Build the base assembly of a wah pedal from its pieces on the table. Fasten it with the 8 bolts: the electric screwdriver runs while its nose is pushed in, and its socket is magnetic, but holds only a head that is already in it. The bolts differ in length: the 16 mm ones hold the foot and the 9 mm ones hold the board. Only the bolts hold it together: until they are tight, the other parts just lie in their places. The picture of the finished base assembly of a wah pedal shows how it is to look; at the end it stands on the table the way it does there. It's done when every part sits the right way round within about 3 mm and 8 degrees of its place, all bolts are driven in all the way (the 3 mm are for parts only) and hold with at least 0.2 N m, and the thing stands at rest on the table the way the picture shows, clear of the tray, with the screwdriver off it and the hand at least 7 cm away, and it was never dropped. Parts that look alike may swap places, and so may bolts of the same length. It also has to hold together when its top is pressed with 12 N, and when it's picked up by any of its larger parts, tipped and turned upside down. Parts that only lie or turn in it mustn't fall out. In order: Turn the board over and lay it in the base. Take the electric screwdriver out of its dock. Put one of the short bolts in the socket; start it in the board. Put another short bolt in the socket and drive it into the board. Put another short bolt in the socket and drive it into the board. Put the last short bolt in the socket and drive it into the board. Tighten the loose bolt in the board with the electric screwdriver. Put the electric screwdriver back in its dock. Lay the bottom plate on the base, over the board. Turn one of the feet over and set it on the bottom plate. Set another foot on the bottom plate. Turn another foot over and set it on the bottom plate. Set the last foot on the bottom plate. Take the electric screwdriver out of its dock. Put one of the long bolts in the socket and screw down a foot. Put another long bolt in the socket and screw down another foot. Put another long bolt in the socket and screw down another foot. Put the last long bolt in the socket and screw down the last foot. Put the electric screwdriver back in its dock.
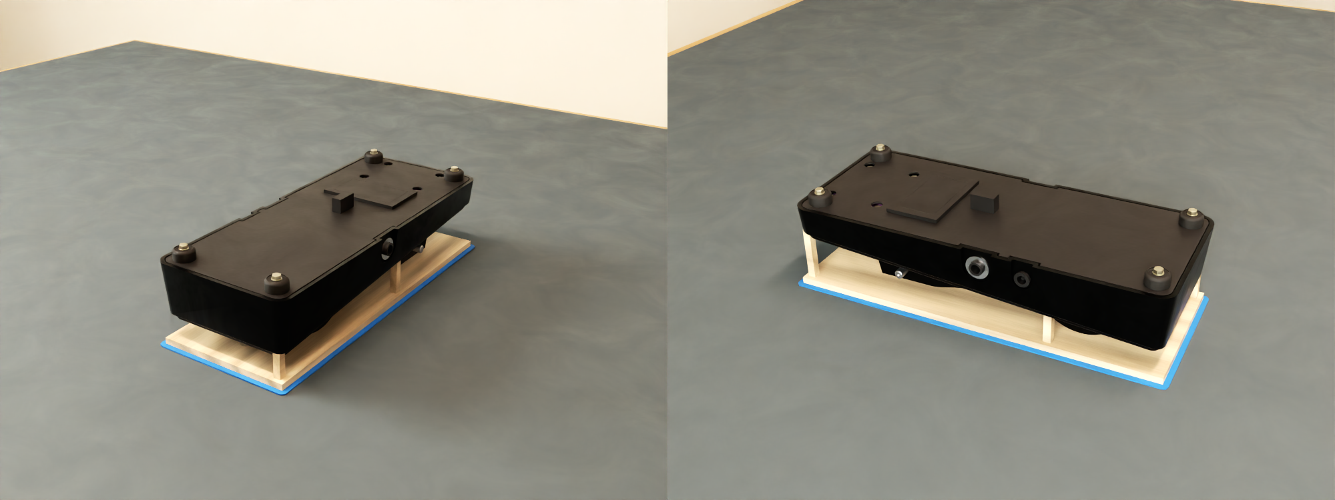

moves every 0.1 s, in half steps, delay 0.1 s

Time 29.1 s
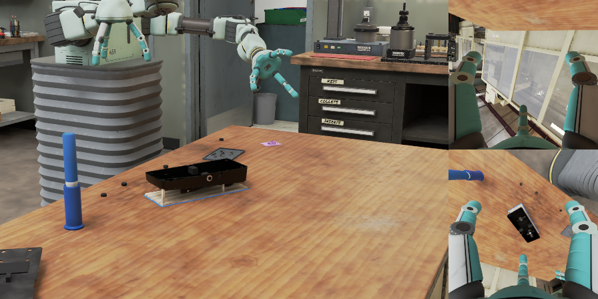C515 R429548672500600500547500588142t500418647i571541647m429541647e453510733 L544574731536534413556567549142t500582647i571459647m429459647e513544852

L550594601534444549500
L543574610527438558500
L532554617521434564500
L518542624518430568500e504478528
L501536627519432566500
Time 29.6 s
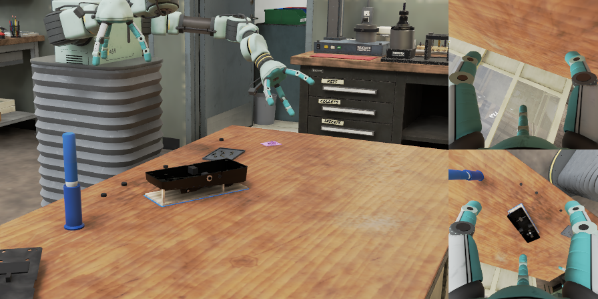C515 R430548671500600500547500588142t500418647i571541647m429541647e453511733 L554592755547567442497567575142t500582647i571459647m429459647e514542858

L485532625521434564500e502482528
L474524620523438560500
L462514615523442556500e500482524
L455508609524448552500
L449502602524454548500e500490524
